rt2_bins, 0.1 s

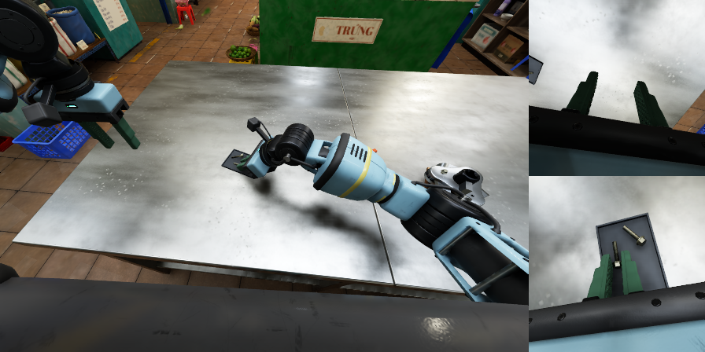R 560 85 20, 28 65 -71, 92 -39 0, 13. L 489 333 171, 1 0 -100, -1 100 0, 49. Base. Camera 211 3 458, 57 3 -82, 5 -100 0

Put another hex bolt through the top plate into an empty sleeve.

0 128 127 136 128 128 127 255 128 128 128 128 128 128 140 128 128 128
